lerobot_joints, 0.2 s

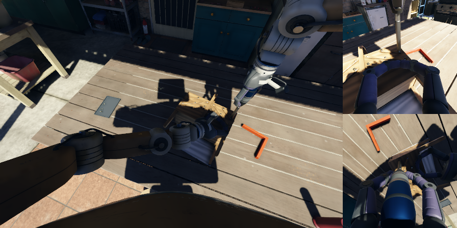R joints 116 26 -126 93 -65 22 34, 433 -267 273, 0 0 -100, -50 87 0, 22, tips 0 -21 145, 0 18 146. L joints 43 -6 -89 69 5 -21 138, 405 -217 174, 47 -80 -38, -86 -51 -1, 0, tips 0 6 130, 0 -5 130. Torso joints 586. Base. Head 0 55. Camera 90 -2 684, 57 0 -82, 0 -100 0
{"right_j1.pos": 116.2, "right_j2.pos": 26.5, "right_j3.pos": -125.7, "right_j4.pos": 92.6, "right_j5.pos": -65.4, "right_j6.pos": 21.6, "right_j7.pos": 33.5, "right_grip.pos": 18, "right_thumb_x.pos": 0.0, "right_thumb_y.pos": -20.7, "right_thumb_z.pos": 145.1, "right_index_x.pos": 0.0, "right_index_y.pos": 18.2, "right_index_z.pos": 145.7, "left_j1.pos": 43.3, "left_j2.pos": -5.7, "left_j3.pos": -89.1, "left_j4.pos": 69.1, "left_j5.pos": 5.1, "left_j6.pos": -21.2, "left_j7.pos": 137.8, "left_grip.pos": 0, "left_thumb_x.pos": 0.0, "left_thumb_y.pos": 6.3, "left_thumb_z.pos": 129.6, "left_index_x.pos": 0.0, "left_index_y.pos": -5.0, "left_index_z.pos": 130.3, "t1.pos": 585.7, "forward.pos": 0.0, "left.pos": 0.0, "turn_left.pos": 0.0, "pan.pos": 0.0, "tilt.pos": 55.0}

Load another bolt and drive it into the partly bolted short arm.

{"right_j1.pos": 116.4, "right_j2.pos": 26.9, "right_j3.pos": -125.7, "right_j4.pos": 93.2, "right_j5.pos": -65.5, "right_j6.pos": 21.3, "right_j7.pos": 33.7, "right_grip.pos": 6, "right_thumb_x.pos": 0.0, "right_thumb_y.pos": 1.2, "right_thumb_z.pos": 135.2, "right_index_x.pos": 0.0, "right_index_y.pos": -10.6, "right_index_z.pos": 131.5, "left_j1.pos": 43.3, "left_j2.pos": -5.7, "left_j3.pos": -89.1, "left_j4.pos": 69.1, "left_j5.pos": 5.1, "left_j6.pos": -21.2, "left_j7.pos": 137.8, "left_grip.pos": 0, "left_thumb_x.pos": 0.0, "left_thumb_y.pos": 4.0, "left_thumb_z.pos": 128.1, "left_index_x.pos": 0.0, "left_index_y.pos": -0.5, "left_index_z.pos": 127.8, "t1.pos": 585.7, "forward.pos": 0.0, "left.pos": -0.2, "turn_left.pos": 0.0, "pan.pos": 0.0, "tilt.pos": 54.9}
